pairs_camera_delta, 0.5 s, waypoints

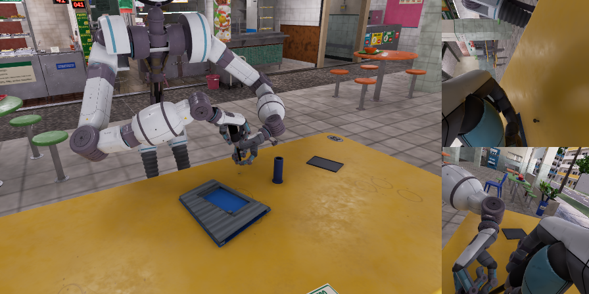R 66 -34 1278, 17 73 66, 96 -28 7, 23, tips 20 30 153, 33 71 154, 7 74 154. L 94 80 1383, -26 83 -49, 94 12 -32, 0, tips 24 -52 132, 28 -65 135, 9 -55 81. Base. Camera 1458, -3 -91 -42

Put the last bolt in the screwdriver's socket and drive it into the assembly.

R: position x=-4 y=-6 z=-5 rotation rx=-4.4 ry=-14.5 rz=-14.4 grip=-15 thumb thumb_x=+2 thumb_y=+31 thumb_z=-10 index index_x=-2 index_y=-14 index_z=-6 middle middle_x=+0 middle_y=-20 middle_z=-11 | L: position x=+0 y=+0 z=+0 thumb thumb_x=-1 thumb_y=-2 thumb_z=-1 index index_x=+0 index_y=+2 index_z=-2 middle middle_x=+0 middle_y=+0 middle_z=+0 | base forward=+0 left=+0 turn_left=+0.0
